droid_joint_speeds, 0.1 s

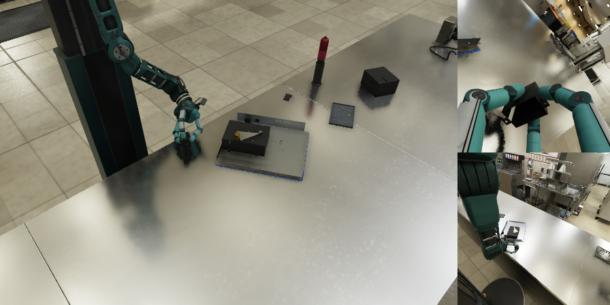R joints -77 -1 48 -81 -65 -146, 331 95 67, 72 -64 -26, -57 -76 30, 26, tips 0 -23 152, 13 8 151, -22 13 151. Torso joints 821. Base. Camera 1175 -422 932, -55 47 -69, 66 75 0

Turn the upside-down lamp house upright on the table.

[-0.15, -0.15, 0.07, 0.01, 0.29, -0.40, 0.92, 0.000, 0.000, 0.000, 0.000, 0.000, 0.000, 0.000, 0.000, 0.000, 0.000, 0.000, 0.000, 0.00]
